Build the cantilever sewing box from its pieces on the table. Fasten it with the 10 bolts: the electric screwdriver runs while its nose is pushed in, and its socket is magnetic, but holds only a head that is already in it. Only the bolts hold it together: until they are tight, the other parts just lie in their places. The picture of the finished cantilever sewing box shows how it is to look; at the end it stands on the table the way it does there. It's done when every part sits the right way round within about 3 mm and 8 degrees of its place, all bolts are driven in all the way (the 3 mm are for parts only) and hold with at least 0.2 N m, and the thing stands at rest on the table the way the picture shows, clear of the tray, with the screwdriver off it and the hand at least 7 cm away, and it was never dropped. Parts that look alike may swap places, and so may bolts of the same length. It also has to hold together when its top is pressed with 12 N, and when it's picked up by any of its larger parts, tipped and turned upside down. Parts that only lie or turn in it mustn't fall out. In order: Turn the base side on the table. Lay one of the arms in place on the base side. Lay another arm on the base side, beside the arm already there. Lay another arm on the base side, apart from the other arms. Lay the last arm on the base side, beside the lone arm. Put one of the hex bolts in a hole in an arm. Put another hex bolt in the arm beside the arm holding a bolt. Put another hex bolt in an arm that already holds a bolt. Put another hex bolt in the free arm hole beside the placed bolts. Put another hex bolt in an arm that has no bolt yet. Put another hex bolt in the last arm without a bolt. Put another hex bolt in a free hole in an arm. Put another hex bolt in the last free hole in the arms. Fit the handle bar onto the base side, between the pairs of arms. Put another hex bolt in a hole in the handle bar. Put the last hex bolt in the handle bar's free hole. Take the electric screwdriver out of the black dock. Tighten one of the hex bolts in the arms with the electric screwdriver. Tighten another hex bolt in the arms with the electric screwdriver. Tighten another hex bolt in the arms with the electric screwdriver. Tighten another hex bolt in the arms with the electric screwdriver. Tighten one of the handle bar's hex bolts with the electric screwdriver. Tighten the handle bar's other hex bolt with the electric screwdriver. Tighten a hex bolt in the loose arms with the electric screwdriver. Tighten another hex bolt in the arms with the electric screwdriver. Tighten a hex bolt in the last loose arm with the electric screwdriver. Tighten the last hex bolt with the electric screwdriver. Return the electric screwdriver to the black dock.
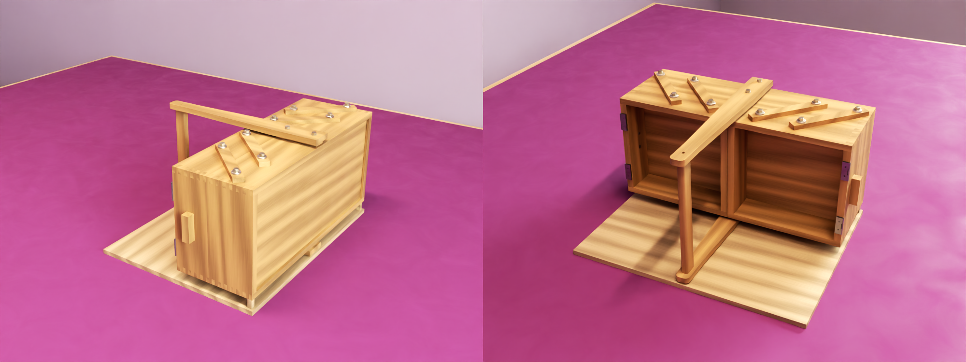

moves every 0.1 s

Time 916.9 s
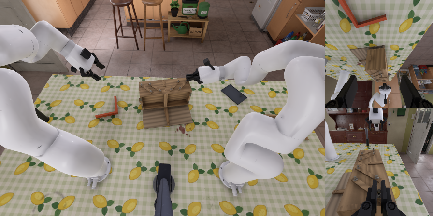C557 R536652403401517499499500600006e598570324 L419636395557582498504500600075e413557298

hold
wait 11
R500500500500500500514
R500500500500500500506
hold
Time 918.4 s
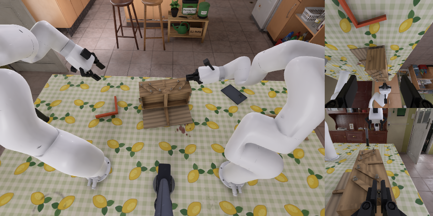C557 R536652403401517499499500600006e598570324 L419636395557582498504500600075e413557298

hold
hold
hold
hold
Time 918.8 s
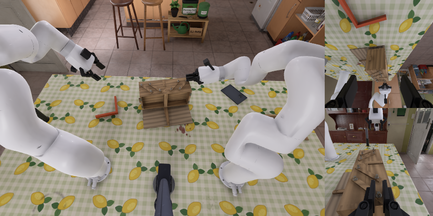C557 R536652403401517499499500600012e598570324 L419636395557582498504500600075e413557298

hold
hold
hold
hold
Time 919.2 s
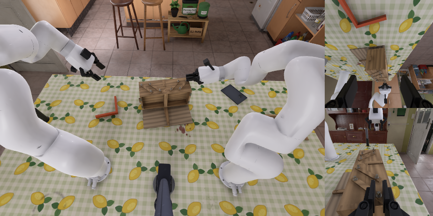C557 R536652403401517499499500600012e598570324 L419636395557582498504500600075e413557298

hold
hold
hold
hold
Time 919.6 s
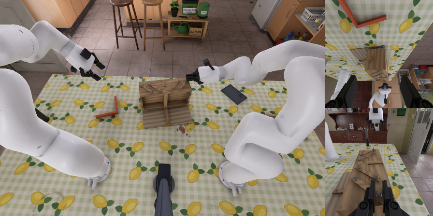C557 R536652403401517499499500600012e598570324 L419636395557582498504500600075e413557298

hold
hold
hold
hold
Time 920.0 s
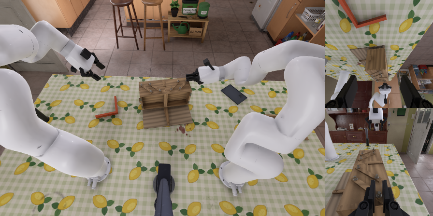C557 R536652403401517499499500600012e598570324 L419636395557582498504500600075e413557298

hold
hold
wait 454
R501498500
R503494500499500500500
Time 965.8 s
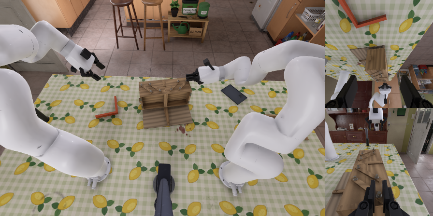C557 R536652403401517499499500600012e598570324 L419636395557582498504500600075e413557298

R509487499495501499500
R515481498489501497500
R526478495479502494500
R534481491470503491500
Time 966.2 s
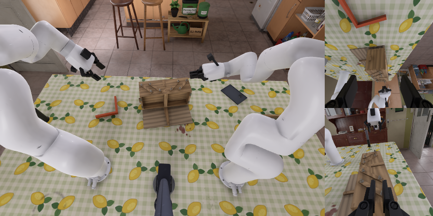C557 R542645402402521497501517599012e597567319 L419636395557582498504500600075e413557298

R542489490463505489500
R544496487460506488528
R547503485459508487500
R549504485459509486500
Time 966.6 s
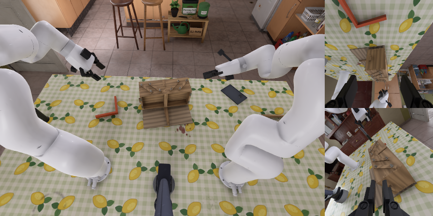C557 R560642396407534491517565574013e598564314 L419636395557582498504500600075e413557298

R547506486460510485500
R548506488461512484500
R550507486461514483500
R549508484462515483500
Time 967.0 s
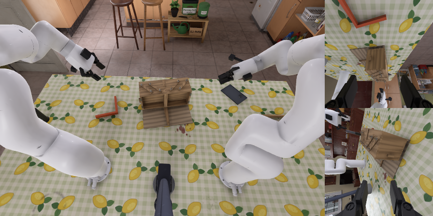C557 R580645391413547484543587525040e600565314 L419636395557582498504500600075e413557298

R549508484463516481500
R549507486464517480500
R547508486465519480500
R547509485466521479500
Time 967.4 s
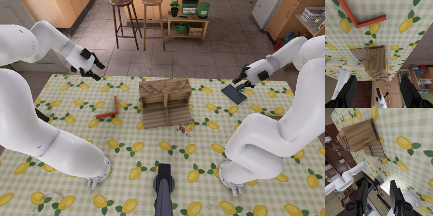C557 R598647385422558478563574474040e602566315 L419636395557582498504500600075e413557298

R546510485468521479500
R549510486468522478500
R549510487471523478500
R549509487472524477500
